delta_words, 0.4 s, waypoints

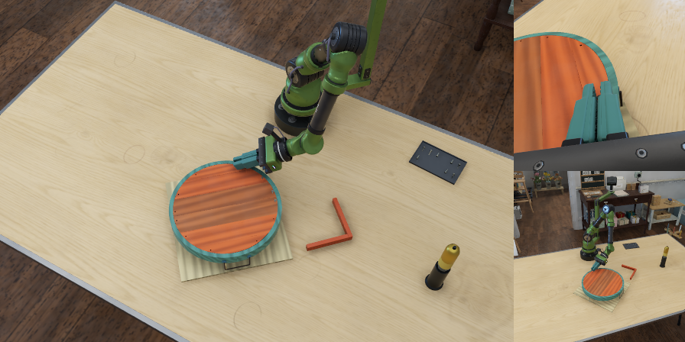R -59 1374 967, -91 42 -2, -2 0 100, 6. Camera 1468, 0 83 56, 100 1 0

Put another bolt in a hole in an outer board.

R tipaway 0 open 15
